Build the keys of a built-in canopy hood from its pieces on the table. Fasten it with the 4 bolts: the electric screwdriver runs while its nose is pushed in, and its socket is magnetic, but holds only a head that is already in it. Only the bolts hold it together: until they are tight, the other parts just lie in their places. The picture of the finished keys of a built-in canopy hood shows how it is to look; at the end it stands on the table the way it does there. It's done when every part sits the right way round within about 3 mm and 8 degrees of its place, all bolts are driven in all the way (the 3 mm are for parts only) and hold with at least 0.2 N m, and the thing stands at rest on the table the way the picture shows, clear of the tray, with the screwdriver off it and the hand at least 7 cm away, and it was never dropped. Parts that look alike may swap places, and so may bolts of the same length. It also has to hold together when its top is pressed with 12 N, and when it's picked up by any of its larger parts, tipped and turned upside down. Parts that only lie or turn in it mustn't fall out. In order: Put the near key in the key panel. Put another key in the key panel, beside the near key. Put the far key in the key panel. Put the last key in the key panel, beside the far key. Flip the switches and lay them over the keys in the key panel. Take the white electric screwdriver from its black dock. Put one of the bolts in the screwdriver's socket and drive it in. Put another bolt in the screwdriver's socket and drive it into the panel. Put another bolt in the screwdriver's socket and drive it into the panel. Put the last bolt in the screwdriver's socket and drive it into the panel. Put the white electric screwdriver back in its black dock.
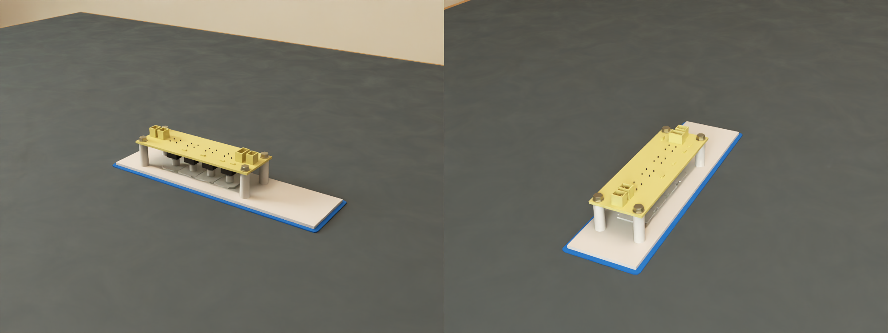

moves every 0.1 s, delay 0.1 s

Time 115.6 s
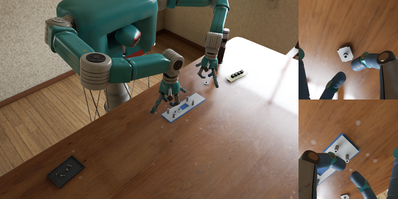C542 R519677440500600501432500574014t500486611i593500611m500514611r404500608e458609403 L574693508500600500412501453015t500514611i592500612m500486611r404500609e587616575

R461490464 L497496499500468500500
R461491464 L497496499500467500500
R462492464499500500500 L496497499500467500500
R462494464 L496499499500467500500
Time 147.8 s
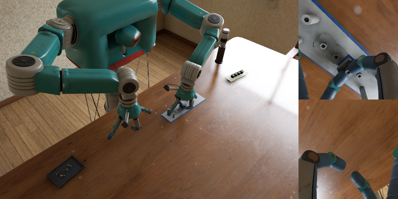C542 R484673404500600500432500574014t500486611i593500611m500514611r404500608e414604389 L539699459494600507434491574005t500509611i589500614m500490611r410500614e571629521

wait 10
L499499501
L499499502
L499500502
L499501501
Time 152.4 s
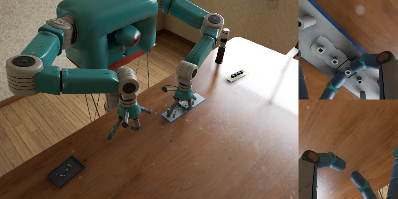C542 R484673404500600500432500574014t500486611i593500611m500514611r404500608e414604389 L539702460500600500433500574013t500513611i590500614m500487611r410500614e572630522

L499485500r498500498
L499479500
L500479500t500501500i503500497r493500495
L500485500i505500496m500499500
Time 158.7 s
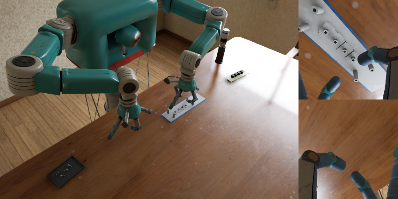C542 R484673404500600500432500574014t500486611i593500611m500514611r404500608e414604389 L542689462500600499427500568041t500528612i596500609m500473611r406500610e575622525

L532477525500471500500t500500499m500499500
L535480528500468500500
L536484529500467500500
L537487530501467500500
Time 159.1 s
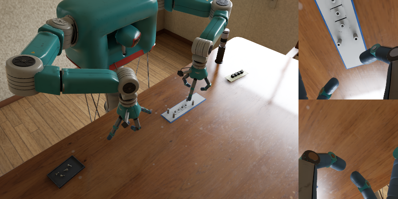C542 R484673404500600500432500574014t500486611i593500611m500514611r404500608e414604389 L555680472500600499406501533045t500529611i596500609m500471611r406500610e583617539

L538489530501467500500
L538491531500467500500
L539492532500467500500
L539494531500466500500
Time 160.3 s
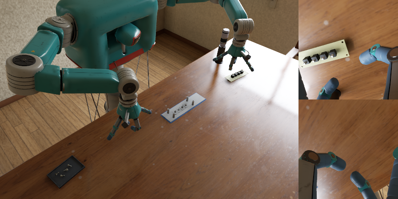C542 R484673404500600500432500574014t500486611i593500611m500514611r404500608e414603389 L605678512500600500459500409045t500529611i596500609m500471611r406500610e586610581

L525518521500486500500
L517516515500492500500
L511512509
L505507504500499499500
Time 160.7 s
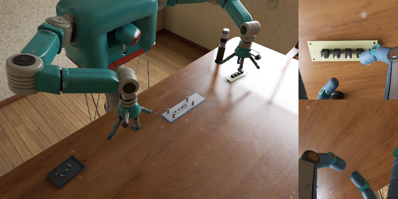C542 R484673404500600500432500574014t500486611i593500611m500514611r404500608e414603389 L617686521500600500482500402045t500529611i596500609m500471611r406500610e586613584

L501503502
hold
L499499501
hold
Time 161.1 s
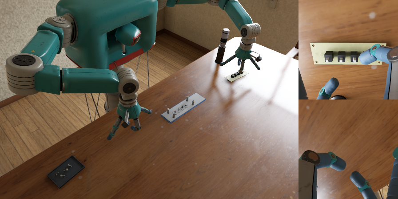C542 R484673404500600500432500574014t500486611i593500611m500514611r404500608e414603389 L618689522500600500482500402045t500529611i596500609m500471611r406500610e586614584

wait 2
Lt500503504i498500502m500497504r500500499
Lt500514510i491500507m500485511r506500505
Lt500528513i483500512m500469513r515500510
Lt500537508i480500512m500466508r518500510
Li484500509m500471502r516500508
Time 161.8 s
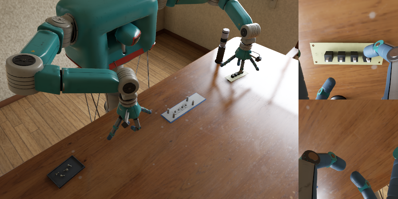C542 R484673404500600500432500574014t500486611i593500611m500514611r404500608e414603389 L618689522501600500482500402073t500542621i589500615m500457621r412500615e586614584

Lt500517499r509500504
hold
hold
Li499500500
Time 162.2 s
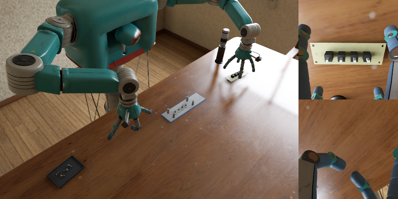C542 R484673404500600500432500574014t500486611i593500611m500514611r404500608e414603389 L618689522501600500482500402126t500572624i573500623m500428623r427500623e586614584

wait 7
Lt500494500i494500500m500506500r506500500
Lt500488500i488500500m500512500r512500500
Li489500500r511500500
Lt500491499i490500499m500510499r510500499
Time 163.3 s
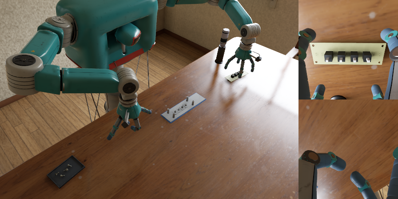C542 R484673404500600500432500574014t500486611i593500611m500514611r404500608e414603389 L618689522501600500482500402114t500564624i564500624m500436624r436500624e586614584

Lt500494499i490500499m500510499r511500499
Lt500495500i489500500m500511500r511500500
Lt500495500i488500500m500512500r512500500
Lt500494500i487500500m500512500r513500500
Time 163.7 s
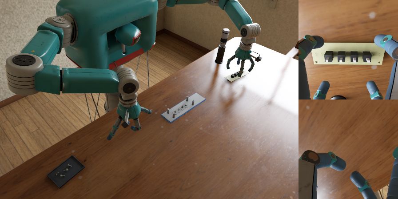C542 R484673404500600500432500574014t500486611i593500611m500514611r404500608e414603389 L618689522501600500482500402092t500555623i550500623m500450623r450500623e586614584

Lt500492500i488500500m500512500r512500500
Lt500492500i488500500m500512500r512500500
Lt500491500i488500500m500512500r512500500
Lt500492500i490500500m500511500r510500500
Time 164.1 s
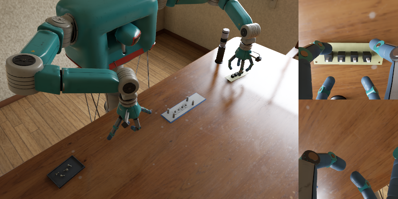C542 R484673404500600500432500574014t500486611i593500611m500514611r404500608e414603389 L618689522501600500482500402072t500547623i538500623m500462623r462500623e586614584

Lt500489500i495500500m500505500r505500500
Lt500488500i496500500m500504500r504500500
Lt500494500i498500500r501500500
Lt500497499i491500498m500509498r509500498
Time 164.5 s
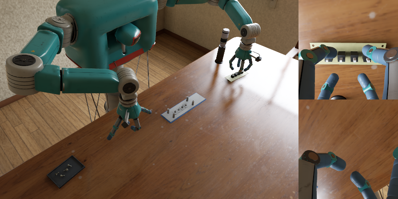C542 R484673404500600500432500574014t500486611i593500611m500514611r404500608e414603389 L618689522501600500482500402051t500534623i530500623m500469623r470500623e586614584

Lt500492497i484500495m500516495r516500495
Lt500486495i478500491m500522491r522500491
L500499500t500501501i506500502m500494502r494500502
L500503501t500503502m500488504r488500504
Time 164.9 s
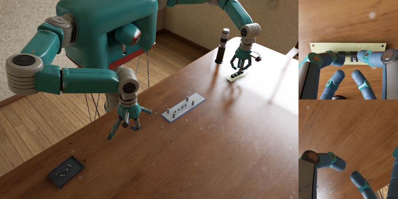C542 R484673404500600500432500574014t500486611i593500611m500514611r404500608e414603389 L618689522501600500482500402024t500524620i514500618m500486618r486500618e586614584

L499507501t500505503i515500505m500485505r485500505
L499508501500500501500
L500507501
L500506501
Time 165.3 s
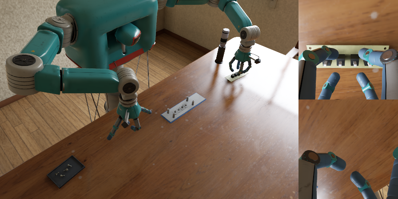C542 R484673404500600500432500574014t500486611i593500611m500514611r404500608e414603389 L618692522500600500482500402044t500529623i528500623m500472623r472500623e586616583

L499506501
L499505501
L499504500
L499504500
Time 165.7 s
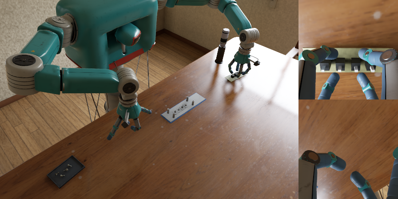C542 R484673404500600500432500574014t500486611i593500611m500514611r404500608e414603389 L618695523500600500482500402045t500529623i529500623m500471623r471500623e586617583

L500503501
hold
hold
Lt500495500i495500500m500505500r505500500
hold
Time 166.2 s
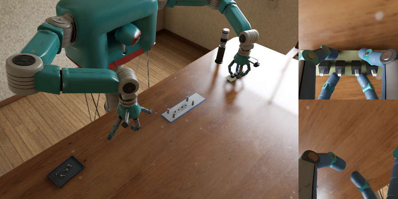C542 R484673404500600500432500574014t500486611i593500611m500514611r404500608e414603389 L618697523500600500482500402045t500529623i529500623m500471623r471500623e586618582

Lt500495500m500505500
Lt500495500i495500500m500505500r505500500
Lt500495500i495500500m500505500r505500500
Lt500495500i495500500m500505500
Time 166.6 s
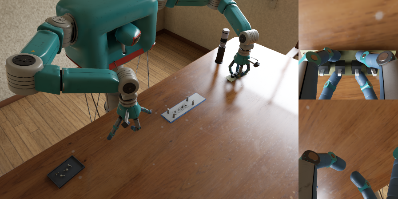C542 R484673404500600500432500574014t500486611i593500611m500514611r404500608e414603389 L618697523500600500482500402034t500523623i524500623m500476623r476500623e586618582

Lt500495500i495500500m500505500r505500500
Lt500495500i495500500m500505500r505500500
Lt500495500i495500500m500505500r505500500
Lt500498500i495500500m500501500r501500500
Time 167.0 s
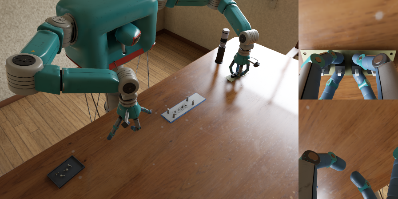C542 R484673404500600500432500574014t500486611i593500611m500514611r404500608e414603389 L618697523500600500482500402023t500517623i518500623m500481623r481500623e586618582

Lt500498499i497500499m500504499r503500499
Lt500492495i490500494m500512494r512500494
Lt500487493i483500490m500520490r520500490
Lt500485492i480500488m500522487r522500488
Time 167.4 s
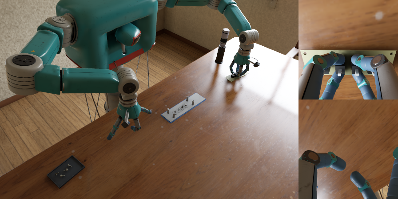C542 R484673404500600500432500574014t500486611i593500611m500514611r404500608e414603389 L618697523500600500482500402018t500515622i515500622m500484623r483500623e586618582

hold
Lr520500489
Lt500487493m500520489
hold
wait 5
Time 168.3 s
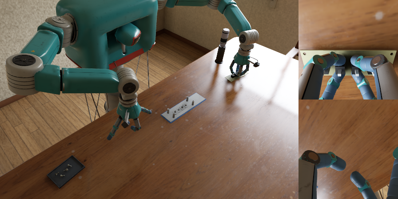C542 R484673404500600500432500574014t500486611i593500611m500514611r404500608e414603389 L618697523500600500482500402017t500514622i515500622m500484623r484500623e586618582

hold
hold
hold
hold
hold
hold
hold
hold
hold
hold
hold
hold
hold
Li482500490
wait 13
Lr520500488
hold
R500498501t500495500m500505500
R502496502t500487500m500513500 L499496500
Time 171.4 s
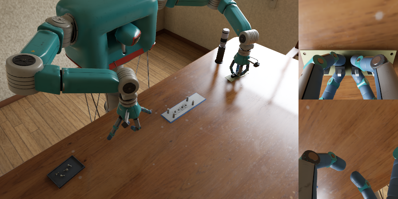C542 R484673404500600500432500574014t500486611i593500611m500514611r404500608e414603389 L618697523500600500482500402017t500514622i515500622m500484623r484500622e586618582

R505493504501499499500t500482502m500521505 L499493500
R508490507502497498500t500481508m500526512 L499490501
R510487508504494495500t500476511m500527511 L498486501
R511485509506490492500t500473509m500529507 L495480501
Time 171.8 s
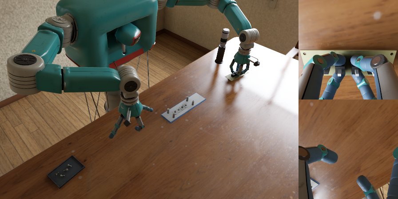C542 R486671405502600502431500572050t500469614i593500611m500532617r404500608e416603389 L618695523500600500482500402017t500514622i515500622m500484623r484500622e586617583

R510485509507488490500t500470504m500528501 L491475502
R509486508508487489500t500475501m500524500 L485468502
R509487508509486488500 L478464501499500500500
R509488507508485486500t500493499 L472461499498500502500
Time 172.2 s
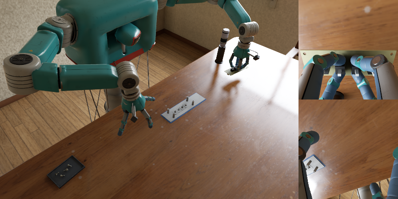C542 R491666409514598513420503560118t500435624i593500611m500566624r404500608e413603389 L614685523500600500482500402017t500514622i515500622m500484623r484500622e585612586

R509488507507486485500 L468461497497499504500
R509488507507486485500t500499500 L466463493494497507500
R509488508507486484500 L464467490491496511500
R509489508506487484500 L462472487487495515500
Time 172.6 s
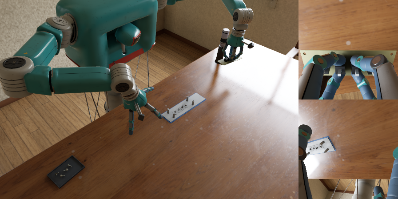C542 R495661412529591529411515542126t500428623i593500611m500573623r404500608e408606389 L601669521495600494484494401017t500514622i515500622m500484623r484500622e583605592

R509489508505488484500 L460476483485494518500
R510490509504488483500 L460480480484494519500
R510490509504488482500 L460483476484494520500e497499506
R510490509504488482500e495514501 L460486473484494521500
